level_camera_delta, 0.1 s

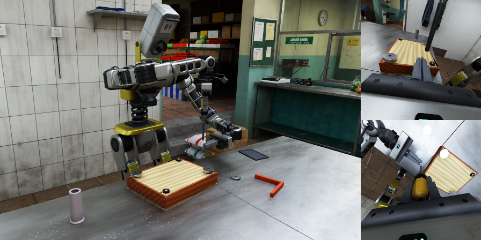R 118 272 1290, 0 100 1, -1 1 -100, 31. L 134 456 1297, -79 11 -60, -61 0 79, 2. Base. Camera 587, 0 25 97, 100 -2 0

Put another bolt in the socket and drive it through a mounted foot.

R500499500500500500469 L500500500500500500499 B500500500
